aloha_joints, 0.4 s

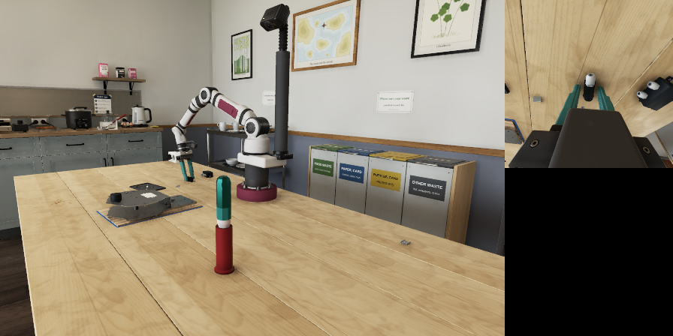R joints 76 58 75 -21 72 -21, 105 -420 17, -7 25 -97, -96 -27 0, 33. Camera 809 1027 377, -60 -78 -19, -80 61 1
[1.324, 1.017, 1.311, -0.362, 1.259, -0.366, 0.41]

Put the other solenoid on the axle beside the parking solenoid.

[1.324, 1.017, 1.311, -0.362, 1.258, -0.366, 0.36]
